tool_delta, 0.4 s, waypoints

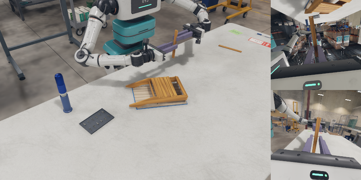R 212 590 1123, 79 1 61, 61 0 -79, 28. L 229 549 1135, -79 0 -62, 62 0 -79, 16. Base. Camera 809, 0 63 77, 100 0 0

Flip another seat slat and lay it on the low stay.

R500500500500500500494 L500500500500500500495 B500500500
